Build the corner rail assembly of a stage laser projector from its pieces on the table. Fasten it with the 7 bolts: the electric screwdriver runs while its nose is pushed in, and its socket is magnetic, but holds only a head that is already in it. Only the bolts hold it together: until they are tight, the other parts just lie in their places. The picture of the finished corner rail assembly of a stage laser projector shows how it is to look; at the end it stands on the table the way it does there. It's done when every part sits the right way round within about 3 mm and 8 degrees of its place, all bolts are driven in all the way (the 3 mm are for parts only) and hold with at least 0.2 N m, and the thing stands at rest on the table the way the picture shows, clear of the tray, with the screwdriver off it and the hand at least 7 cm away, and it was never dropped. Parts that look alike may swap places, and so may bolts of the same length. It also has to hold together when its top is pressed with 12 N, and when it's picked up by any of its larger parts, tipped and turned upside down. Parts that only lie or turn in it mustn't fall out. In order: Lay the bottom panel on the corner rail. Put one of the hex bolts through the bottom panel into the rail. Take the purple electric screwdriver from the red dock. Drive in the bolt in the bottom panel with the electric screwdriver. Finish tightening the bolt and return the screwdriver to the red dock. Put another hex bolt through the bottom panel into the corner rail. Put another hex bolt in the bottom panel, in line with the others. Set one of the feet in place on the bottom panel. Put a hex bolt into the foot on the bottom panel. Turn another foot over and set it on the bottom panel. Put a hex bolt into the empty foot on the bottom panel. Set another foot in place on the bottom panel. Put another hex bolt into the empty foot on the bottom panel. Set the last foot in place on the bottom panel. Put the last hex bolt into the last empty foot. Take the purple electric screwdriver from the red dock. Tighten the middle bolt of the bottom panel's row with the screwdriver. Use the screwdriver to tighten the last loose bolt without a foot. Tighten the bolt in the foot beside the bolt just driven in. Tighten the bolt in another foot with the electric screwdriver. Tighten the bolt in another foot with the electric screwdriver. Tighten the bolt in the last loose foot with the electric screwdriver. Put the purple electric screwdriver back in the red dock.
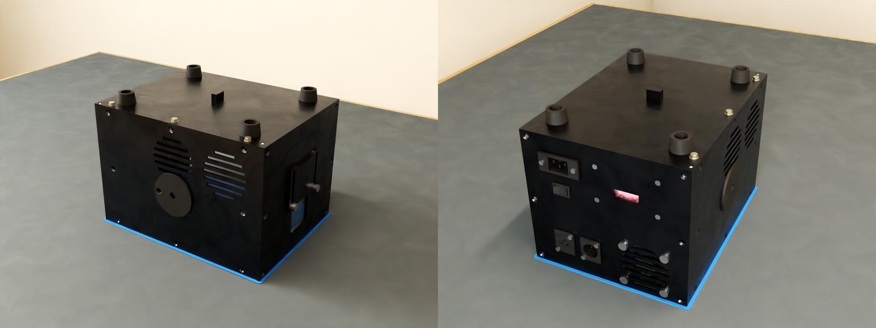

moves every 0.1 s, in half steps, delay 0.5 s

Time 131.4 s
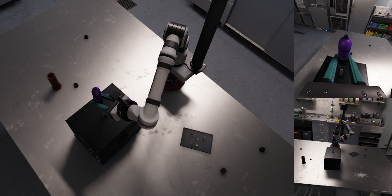C561 R462689352425547547554501584030

hold
hold
hold
hold
R504490501
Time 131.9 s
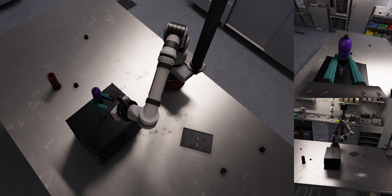C561 R462689352425547547554501584030

R506474501
R528472504
R558482507
R581492507
R589498507
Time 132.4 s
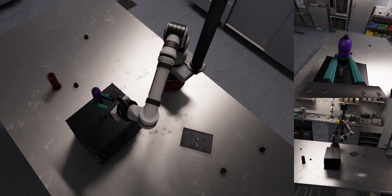C561 R462689352425547547554501584030

R593500508
R592500509500502498500
R586502512
R575504512
R552512508
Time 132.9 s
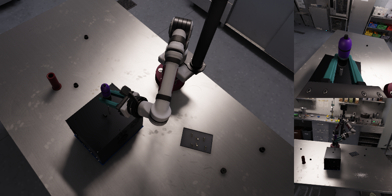C561 R475685353425547547553501585030

R523518506
R505518503
hold
hold
hold
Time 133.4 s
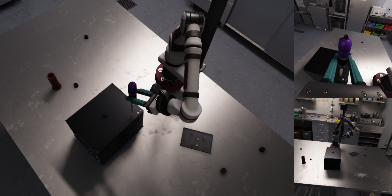C561 R496685356425547547553500585030

hold
hold
hold
hold
R502500500
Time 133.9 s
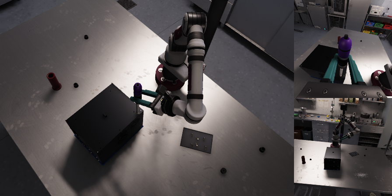C561 R498688357426547548554500584030

R502502500
R500504500
R500504500
R500504500
R500504498
R500506498
R500506500
R500508500
R502508500
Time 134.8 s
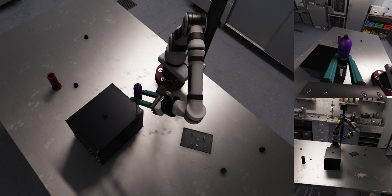C561 R498689357426547548554500584030

hold
R500506500
hold
R500504500
R500504500
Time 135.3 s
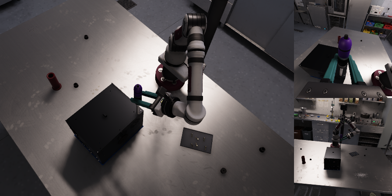C561 R498690356426547548554499584030

hold
R500504502
hold
hold
R502504500
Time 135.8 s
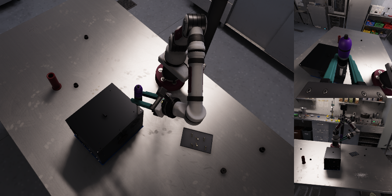C561 R498691356425547547554500584030

hold
hold
R500502502
R498498501
R498496501
R498496501
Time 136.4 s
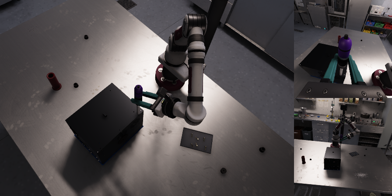C561 R498691356425546548554500584030

hold
hold
hold
hold
hold
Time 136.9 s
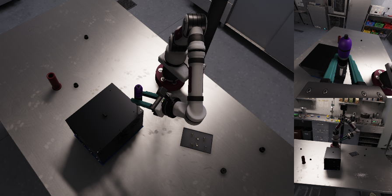C561 R498691356426547548554500584030

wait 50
R498494500
R498478500
R486464505
R457462517500500502500
R428470526
R412484533
R405496535
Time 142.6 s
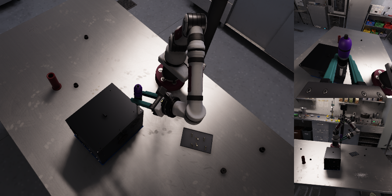C561 R498690356426548548554500584030

R401504534
R402508532
R400510530
R400510532
R401512536
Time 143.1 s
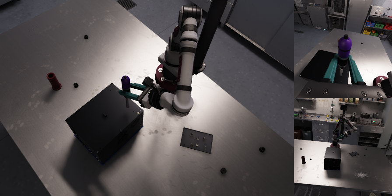C561 R482683362426547548554500584030

R404514539
R407514544
R407512546
R408512548
R410514551
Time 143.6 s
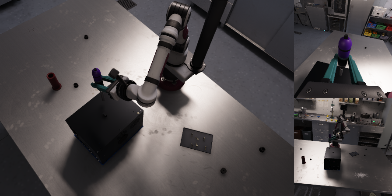C561 R459685370426547548555500584030

R413516554
R415520556
R416520558
R418522561
R421522564
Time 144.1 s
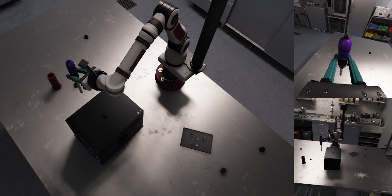C561 R434689381426547548555500584030

R425524566
R425526566
R428534563
R440548554
R458564539
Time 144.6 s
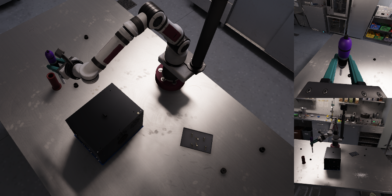C561 R409695397426547548554500584031

R481576520
R497580505
R502580500
R500576500498500500500
R500562500
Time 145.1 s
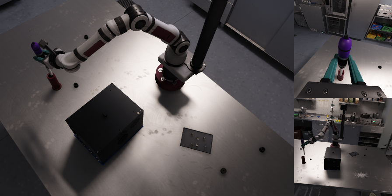C561 R392704413426547548554500584031

R500546500
R500534500
R498528501
R498526500
R500520500
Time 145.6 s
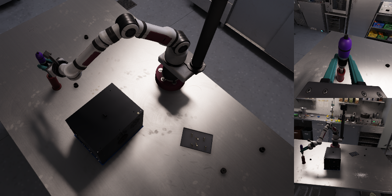C561 R390723415426547548554500584031

R500512498
hold
hold
hold
hold
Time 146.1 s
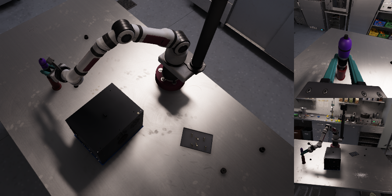C561 R389732415426547547554500584031

R498500500500500500528
hold
hold
hold
R502500499
R512496491
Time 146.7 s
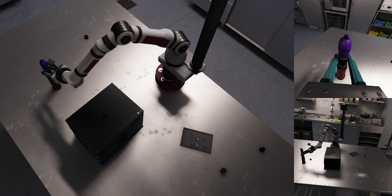C561 R390734415426547548554500584036

R525494481
R537490474
R542488471
R537490476
R527494482
